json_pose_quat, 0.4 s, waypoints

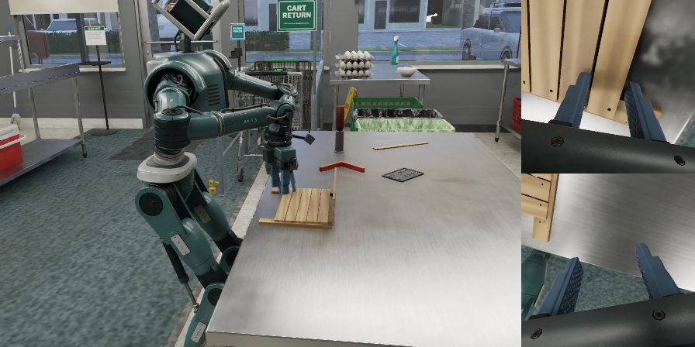R 373 -335 173, -1 0 -100, 50 -87 -1, 56. L 361 34 27, 21 0 -98, -98 3 -21, 38. Base. Camera 503 -1588 631, -14 94 -32, 99 14 -2
{"right": {"position": [0.373, -0.335, 0.173], "rotation": [0.003, -0.966, -0.259, 0.002], "gripper": 0.056}, "left": {"position": [0.361, 0.034, 0.027], "rotation": [0.073, -0.693, 0.713, -0.074], "gripper": 0.038}, "base": [0.000, 0.000, 0.000]}

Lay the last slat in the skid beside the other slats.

{"left": {"position": [0.356, 0.000, 0.036], "rotation": [0.073, -0.692, 0.715, -0.068], "gripper": 0.027}}
